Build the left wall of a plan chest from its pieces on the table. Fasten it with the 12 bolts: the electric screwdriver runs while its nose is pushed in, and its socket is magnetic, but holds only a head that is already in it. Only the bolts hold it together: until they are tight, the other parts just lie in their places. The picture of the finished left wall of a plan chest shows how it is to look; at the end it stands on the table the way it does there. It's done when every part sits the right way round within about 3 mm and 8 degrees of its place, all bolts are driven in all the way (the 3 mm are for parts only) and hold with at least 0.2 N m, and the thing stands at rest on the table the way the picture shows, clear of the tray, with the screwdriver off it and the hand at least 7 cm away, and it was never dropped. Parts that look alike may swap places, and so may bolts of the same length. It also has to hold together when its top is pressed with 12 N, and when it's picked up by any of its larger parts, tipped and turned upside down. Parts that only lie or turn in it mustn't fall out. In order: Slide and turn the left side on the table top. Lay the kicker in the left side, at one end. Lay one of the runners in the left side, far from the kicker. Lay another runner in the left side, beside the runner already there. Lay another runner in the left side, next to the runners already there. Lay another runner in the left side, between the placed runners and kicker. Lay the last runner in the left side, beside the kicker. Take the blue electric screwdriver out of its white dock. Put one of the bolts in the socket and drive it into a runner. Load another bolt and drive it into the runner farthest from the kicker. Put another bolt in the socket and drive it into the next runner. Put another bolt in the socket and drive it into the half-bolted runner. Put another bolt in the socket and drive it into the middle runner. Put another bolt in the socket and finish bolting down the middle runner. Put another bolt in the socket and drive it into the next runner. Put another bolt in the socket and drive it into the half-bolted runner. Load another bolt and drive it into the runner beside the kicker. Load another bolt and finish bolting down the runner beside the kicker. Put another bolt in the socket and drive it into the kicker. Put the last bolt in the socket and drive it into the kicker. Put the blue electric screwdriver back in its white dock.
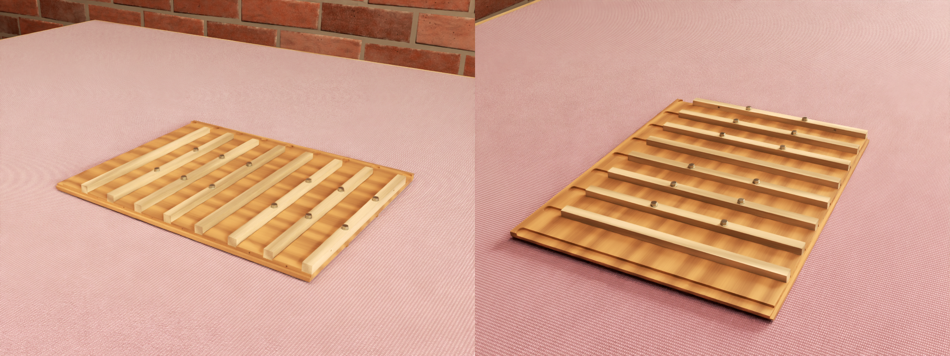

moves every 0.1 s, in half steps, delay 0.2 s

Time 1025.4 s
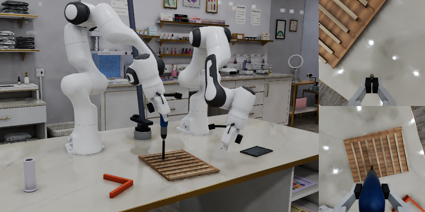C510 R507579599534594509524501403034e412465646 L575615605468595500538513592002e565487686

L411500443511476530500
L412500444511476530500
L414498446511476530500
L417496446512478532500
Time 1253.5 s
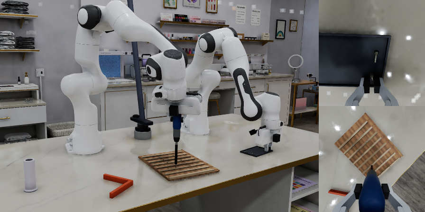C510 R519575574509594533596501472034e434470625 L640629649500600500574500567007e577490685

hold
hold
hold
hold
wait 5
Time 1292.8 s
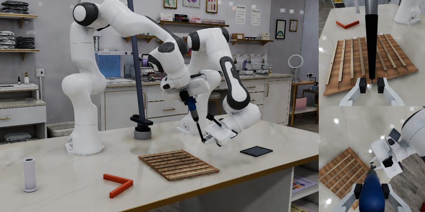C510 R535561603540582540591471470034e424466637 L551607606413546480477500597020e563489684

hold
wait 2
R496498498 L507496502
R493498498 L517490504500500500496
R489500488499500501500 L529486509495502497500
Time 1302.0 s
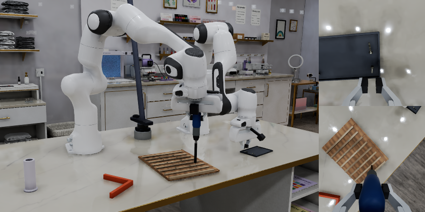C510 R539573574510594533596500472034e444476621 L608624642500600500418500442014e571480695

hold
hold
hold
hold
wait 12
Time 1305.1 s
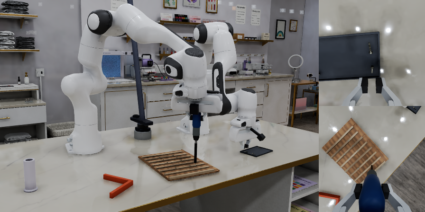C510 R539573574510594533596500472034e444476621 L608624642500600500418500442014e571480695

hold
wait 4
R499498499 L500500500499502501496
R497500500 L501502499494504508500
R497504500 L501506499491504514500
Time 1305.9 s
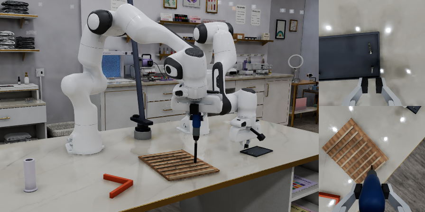C510 R539573574510594533596500472034e444476621 L608624642500600500418500442014e571480695

R499506499 L503508497488506519500
R497506497 L502508496488506519500e556504517
R499504499 L503506497
L500506500497500505500e525504507
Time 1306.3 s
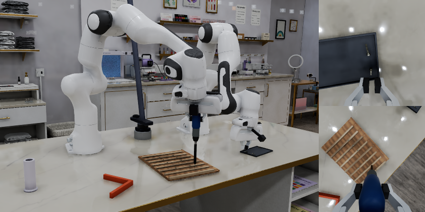C510 R538574574510594533596500472034e444476621 L608625642492599494417490446009e578481696

R500500500 L500506500
L501506501500500500503e517504504
L499504499500500500503
L500504500500500500503
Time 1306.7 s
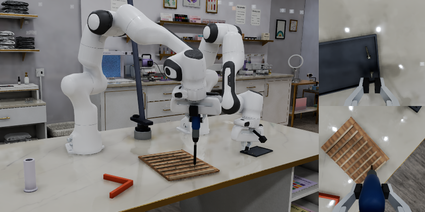C510 R538575573510594533596500472034e445476620 L608626642486599491417483447009e584482698

R500498500 L500504500500500500497
Le512502505
L500502500500500500497
L500502500
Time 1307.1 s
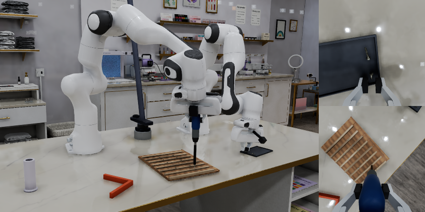C510 R538575573510594533596500472034e445476620 L608627642487599491417484447009e586482698

R500498500 L499502499e511502503
L500502500
L501502501
L501500501499500501503
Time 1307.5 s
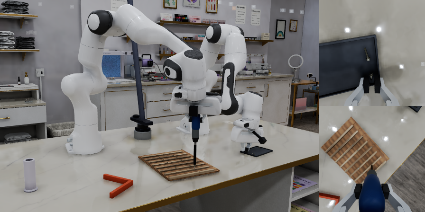C510 R538575574510594533596500472034e445476620 L608628642487599491417484447009e588482699

L504500502499500501503e514502506
L501500501500500500497
L503502503502500496500
L501502501505500493500
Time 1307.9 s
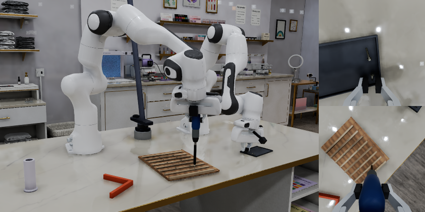C510 R538575574510594533596500472034e445476620 L609628642486599491417483447011e590483699

L501502501509500489500
L500502500509500486500
L499502499508500485500
L501502499506500486503
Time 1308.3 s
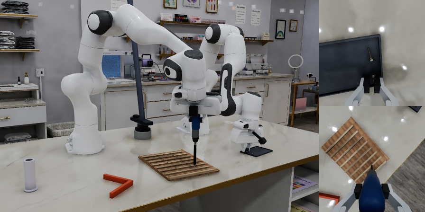C510 R538575574510594533596500472034e445476620 L609628642492600495416490447008e587483698

L501500499505500490503
L500500500503500495503
L499500501501500499497
L499502501
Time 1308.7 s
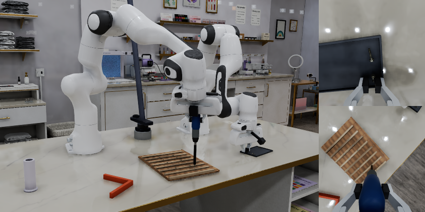C510 R538575574510594533596500472034e445476620 L609628642500600499416499446011e580483694

hold
hold
hold
hold
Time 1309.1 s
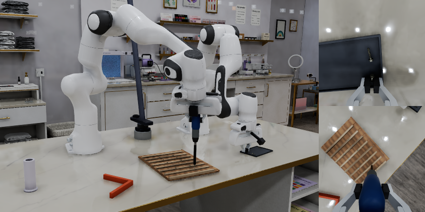C510 R538575574510594533596500472034e445476620 L609629642500600500416500446006e580483694

hold
hold
hold
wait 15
R500500500
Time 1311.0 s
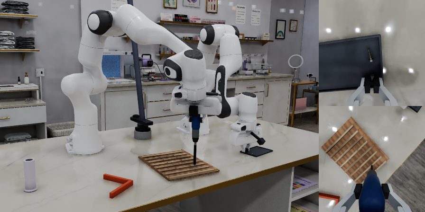C510 R538575574510594533596500472034e445476620 L609629642500600500416500446006e580483694

hold
R500500500
R500500500
hold
hold
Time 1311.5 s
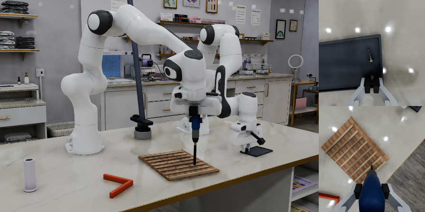C510 R538575574510594533596500472034e445476620 L609629642500600500416500446006e580483694

hold
R500500500
hold
hold
hold
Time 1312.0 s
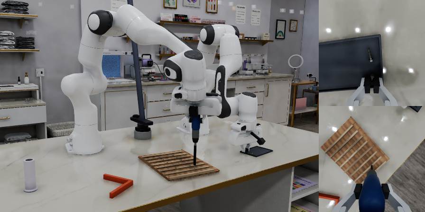C510 R538576574510594533596500472034e445476620 L609629642500600500416500446006e580483694

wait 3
Re493500490
hold
R499498499500500500500
hold
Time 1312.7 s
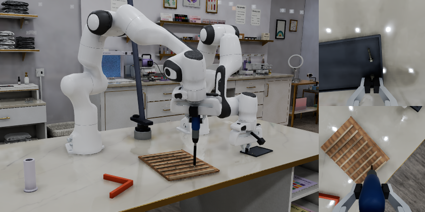C510 R538576574510594533596500472034e444476620 L609629642500600500416500446006e580483694

R500498500
hold
hold
hold
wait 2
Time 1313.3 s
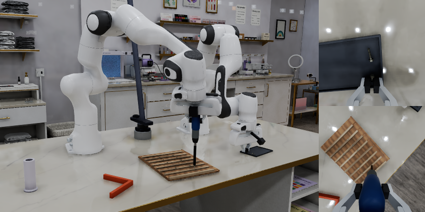C510 R538576574510594533596500472034e444476619 L609629642500600500416500446006e580483694

hold
hold
hold
hold
R500500500
hold
R500502500
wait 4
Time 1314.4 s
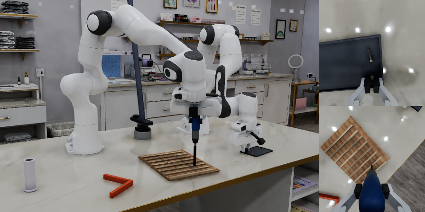C510 R538576574510594533596500472034e444476619 L609629642500600500416500446006e580483694

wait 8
L500500500500500500497
R500502500
R500506500
R500508500
R500510500
R500510500
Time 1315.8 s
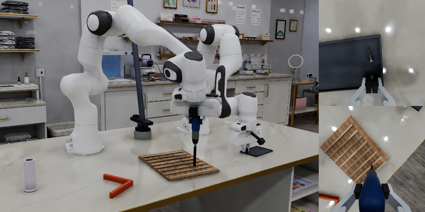C510 R538577574510594533596500472034e444476619 L609629642500600500416500446002e580483694

R499510501 L500500500500500500505
R497510500
R497510500
R500510500
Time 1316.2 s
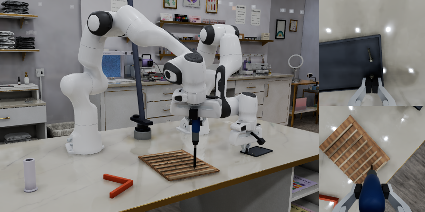C510 R538578574510594533596500472034e445477618 L609629642500600500416500446002e580483694

hold
hold
hold
hold
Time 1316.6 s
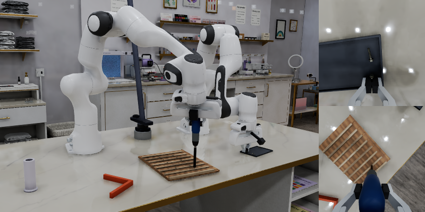C510 R538579573510594534596500472034e445477618 L609629642500600500416500446002e580483694

hold
hold
R499510501
hold
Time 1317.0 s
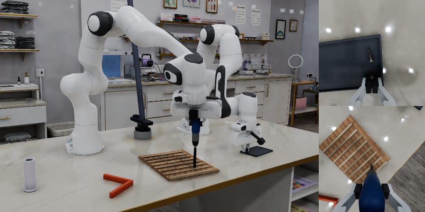C510 R538579573510594534596500472034e445477618 L609629642500600500416500446002e580483694

hold
hold
hold
R499506499
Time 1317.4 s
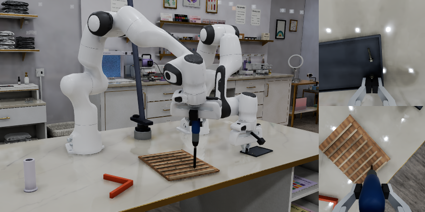C510 R538579573510594533596500472034e445477618 L609629642500600500416500446002e580483694

R499504499
hold
R499504501
hold
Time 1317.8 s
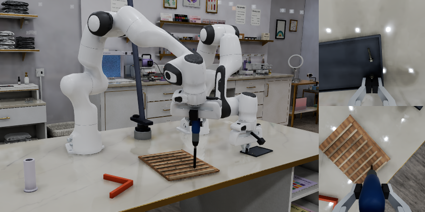C510 R538579573510594534596500472034e445477618 L609629642500600500416500446002e580483694

hold
hold
hold
hold
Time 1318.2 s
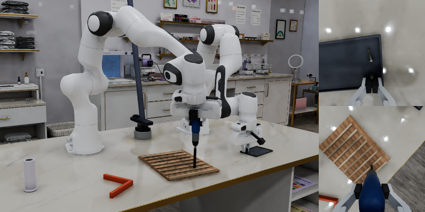C510 R538579573510594534596500472034e445477618 L609629642500600500416500446002e580483694

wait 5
L500498500
L499490499
L497480497500504500500
L489464491499516501500
L478454485496532501500
L463454474493554504500
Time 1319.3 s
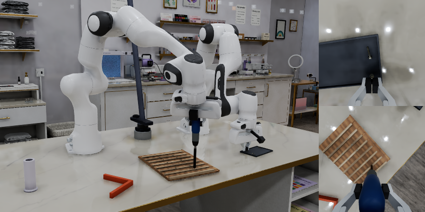C510 R538579573510594534596500472034e445477618 L608626642500600500414500448002e579482695

L451464466488570505500
L439474456484578506500e528492526
L429482448481576506500e547502520
L420490440477566507500
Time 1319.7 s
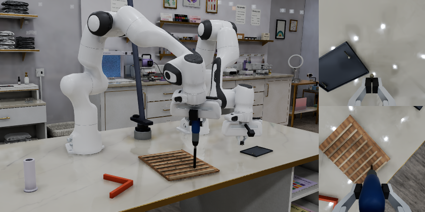C510 R538579573510594534596500472034e445477618 L602618637497600495402496481002e578477702

L412494434475556509500
L406496437475546509500e560532489
L404498441475536509500e552536480
L401502446475528509500e537538469
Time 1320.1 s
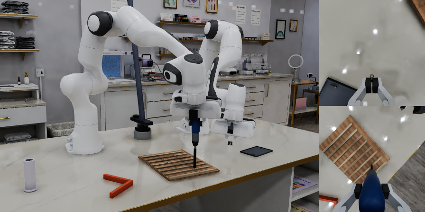C510 R538579573510594534596500472034e445477618 L583615624488598482406495535002e587479704

L397504450477522510500
L392504454478518512500e499536450
L390502459480514510500
L392502460480510510500
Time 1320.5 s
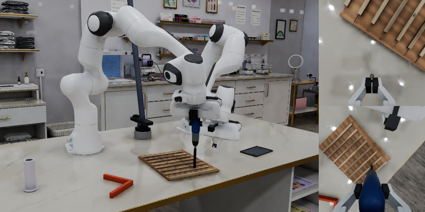C510 R538579573510594534596500472034e445477618 L562615614478593470415497553002e593485698

L389500463480506510500
L393500464480504510500
L398502467482504510500
L418510466487502506500
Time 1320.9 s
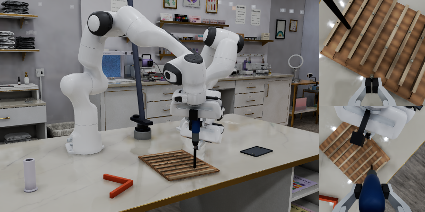C510 R538579573510594534596500472034e445477618 L543615607471587461419499559002e584490687

L438518464491500505500
L458524465
L476526470
L485524481
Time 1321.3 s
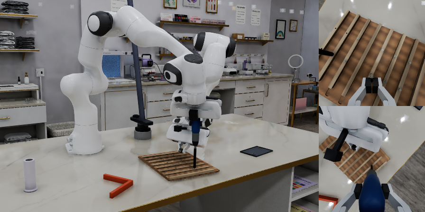C510 R538579573510594534596500472034e445477618 L524617599465581454421500561002e571496679

L493520493
L499516499
L500512500
L500508500
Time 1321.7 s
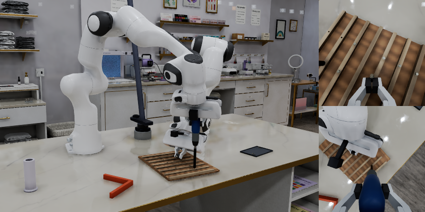C510 R538579573510594534596500472034e445477618 L521622595465581453420500560002e568501674

L500504500
L500504500
hold
L500504500
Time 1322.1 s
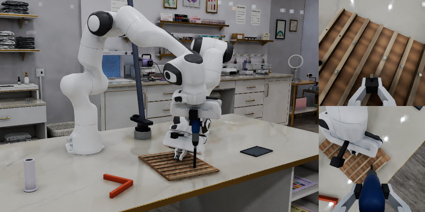C510 R538579573510594534596500472034e445477618 L521623595465581453420500560002e567502673

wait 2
L500502500
L500504500
hold
L500506500
L500508500
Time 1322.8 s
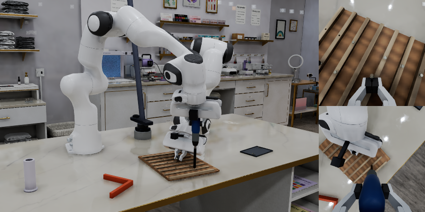C510 R538579573510594534596500472034e445477618 L521624595465581453420500560002e567503673

L499510501
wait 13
R500508500
R500510500
R500512500
hold
